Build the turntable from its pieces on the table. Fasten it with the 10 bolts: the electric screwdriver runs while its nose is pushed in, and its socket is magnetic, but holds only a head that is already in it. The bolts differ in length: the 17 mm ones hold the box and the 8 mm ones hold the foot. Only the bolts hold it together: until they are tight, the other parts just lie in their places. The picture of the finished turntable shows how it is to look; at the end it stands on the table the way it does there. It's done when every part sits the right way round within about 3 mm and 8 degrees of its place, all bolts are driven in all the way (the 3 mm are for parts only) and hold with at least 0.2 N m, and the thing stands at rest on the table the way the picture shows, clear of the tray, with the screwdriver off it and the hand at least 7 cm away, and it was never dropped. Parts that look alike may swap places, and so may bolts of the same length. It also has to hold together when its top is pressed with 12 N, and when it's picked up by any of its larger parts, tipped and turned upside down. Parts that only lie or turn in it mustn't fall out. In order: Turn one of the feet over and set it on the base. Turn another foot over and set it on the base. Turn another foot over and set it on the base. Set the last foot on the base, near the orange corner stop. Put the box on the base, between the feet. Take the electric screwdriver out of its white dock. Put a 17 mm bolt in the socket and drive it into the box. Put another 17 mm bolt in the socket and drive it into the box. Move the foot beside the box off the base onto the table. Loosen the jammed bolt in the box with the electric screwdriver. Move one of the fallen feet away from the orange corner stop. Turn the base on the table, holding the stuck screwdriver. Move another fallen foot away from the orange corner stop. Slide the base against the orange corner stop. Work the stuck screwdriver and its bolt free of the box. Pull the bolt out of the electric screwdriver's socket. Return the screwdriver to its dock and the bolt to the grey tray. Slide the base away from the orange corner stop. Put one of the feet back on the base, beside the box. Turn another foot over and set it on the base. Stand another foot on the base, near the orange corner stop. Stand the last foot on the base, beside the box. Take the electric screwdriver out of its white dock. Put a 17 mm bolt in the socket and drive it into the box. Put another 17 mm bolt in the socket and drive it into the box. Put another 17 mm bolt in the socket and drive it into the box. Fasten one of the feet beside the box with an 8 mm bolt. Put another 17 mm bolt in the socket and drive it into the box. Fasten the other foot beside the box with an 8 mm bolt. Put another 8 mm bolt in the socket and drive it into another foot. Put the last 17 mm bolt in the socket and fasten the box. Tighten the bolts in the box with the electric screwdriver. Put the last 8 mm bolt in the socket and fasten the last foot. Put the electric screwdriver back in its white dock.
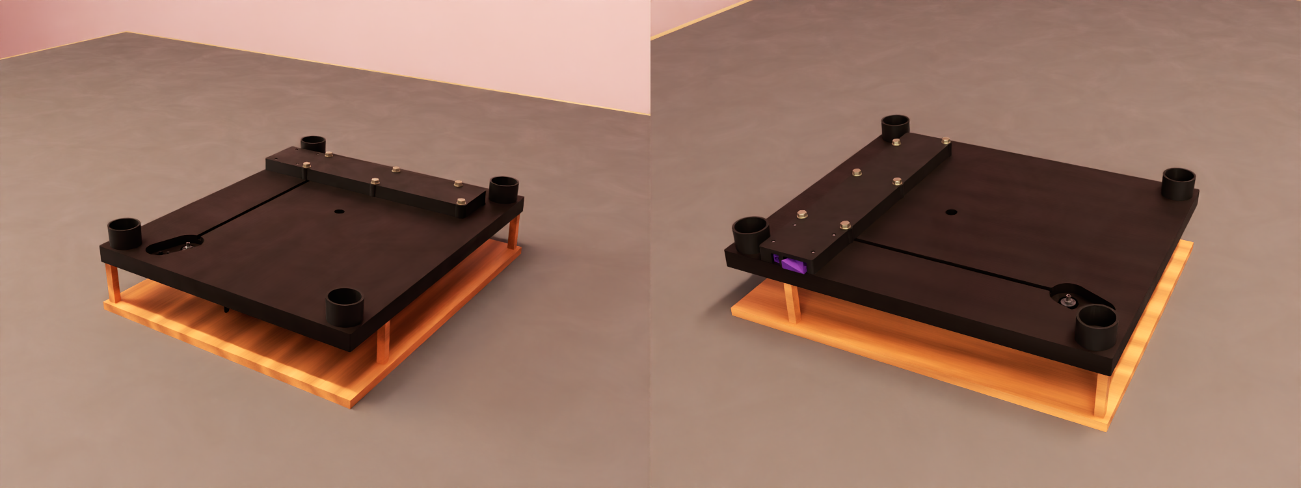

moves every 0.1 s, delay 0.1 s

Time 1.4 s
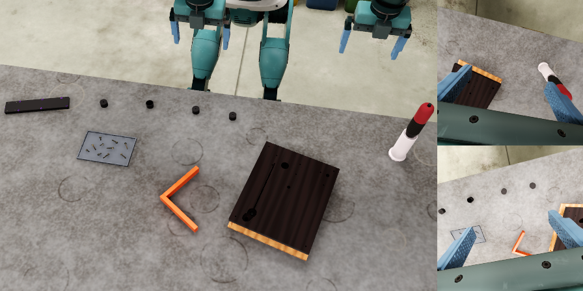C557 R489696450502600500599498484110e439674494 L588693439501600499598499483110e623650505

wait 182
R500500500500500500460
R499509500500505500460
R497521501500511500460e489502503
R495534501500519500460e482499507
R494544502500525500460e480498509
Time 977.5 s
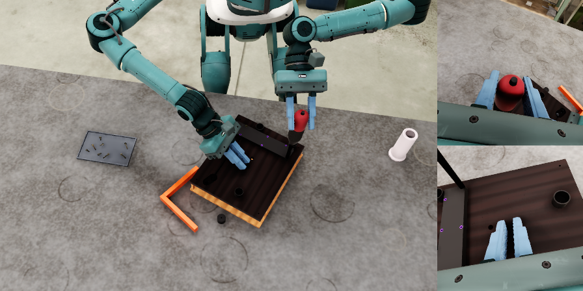C557 R519753398561570462450497413012e429700463 L549706391501555417400501499034e617679465

hold
hold
hold
hold
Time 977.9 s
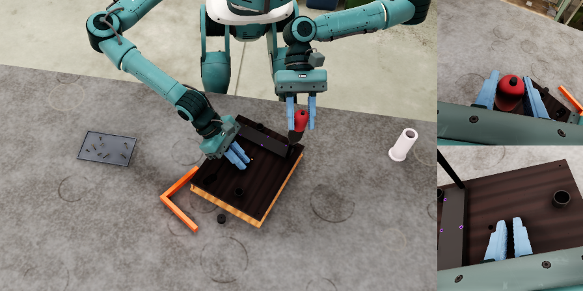C557 R519753398561570462450497413012e429700463 L549706391501555417400501499034e617679465

L512506493
L512507493501498498500
hold
L512507492
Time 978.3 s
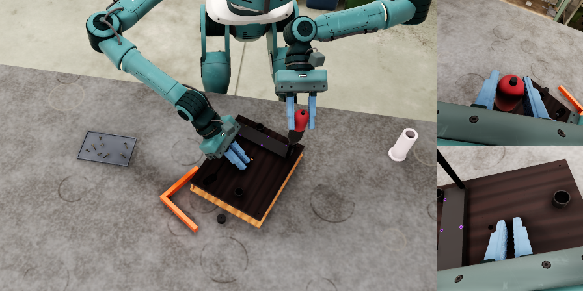C557 R519753398561570462450497413012e429700463 L550706391501555417400500499034e617679465

L512506493
hold
hold
hold
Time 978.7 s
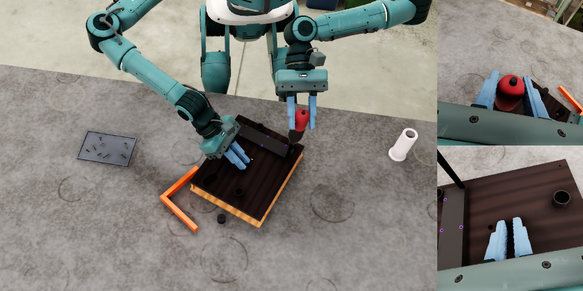C557 R519753398561570462450497413012e429700463 L550706392501555416400500499034e617679465

hold
hold
hold
hold
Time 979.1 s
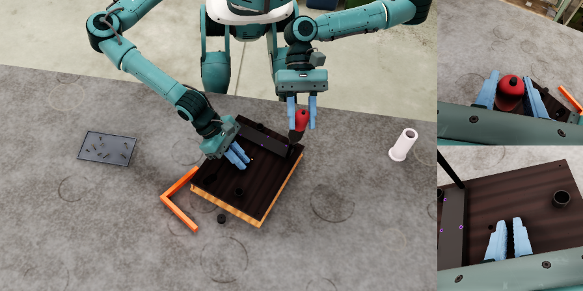C557 R519753398561570462450497413012e429700463 L550706392501555417400500499034e617679465

hold
hold
hold
hold
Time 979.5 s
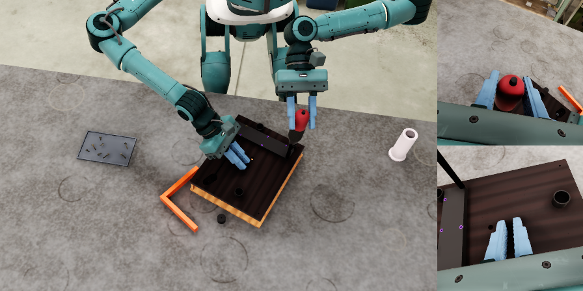C557 R519753398561570462450497413012e429700463 L550706392501555417400500499034e617679465

hold
hold
hold
hold
